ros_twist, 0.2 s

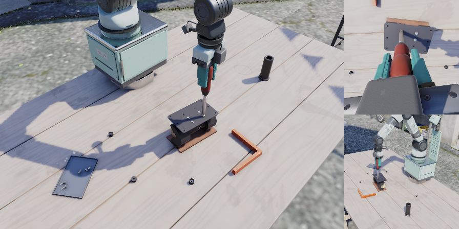R 448 -51 260, 0 0 -100, 14 -99 0, 34. Camera 879 -612 814, -51 49 -71, 70 71 -1

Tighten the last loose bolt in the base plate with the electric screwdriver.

twist: {linear: {x: 0.003, y: 0.002, z: -0.002}, angular: {x: 0.00, y: 0.00, z: 0.00}}
gripper: {position: 0.000}
